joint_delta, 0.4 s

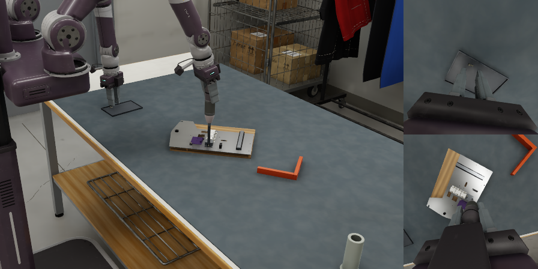R joints 9 38 25 88 0 14 0, 528 -265 209, 25 -4 -97, -16 -99 0, 36. L joints 12 57 37 79 24 7 -103, 414 251 35, 1 -5 -100, 92 39 -1, 24. Torso joints 819. Base. Camera -430 -1482 845, 54 71 -45, 80 -59 2

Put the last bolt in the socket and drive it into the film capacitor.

R500506502497498496502490 B500500500
